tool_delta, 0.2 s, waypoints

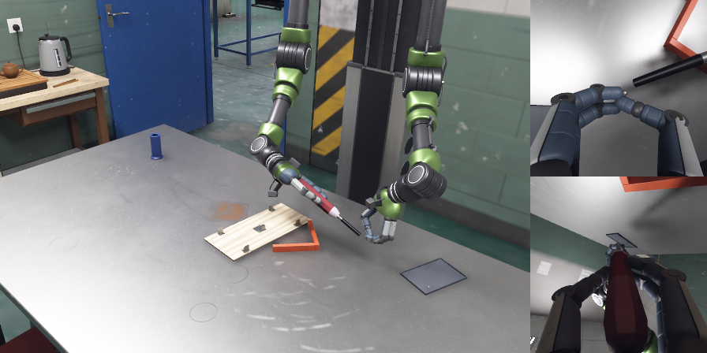R 160 691 1198, 76 45 -47, 28 42 86, 19, tips 0 -18 144, 12 19 146, -12 18 146. L 295 771 1122, -34 94 -9, -46 -8 89, 0, tips 0 4 127, 12 -3 130, -12 -3 130. Base. Camera 836, 1 46 89, 100 -2 0

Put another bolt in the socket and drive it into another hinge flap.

R500499502501500500485t500519492i500482493m500485494 L501501500500500500500t500499500i500501499m500503499 B500500500
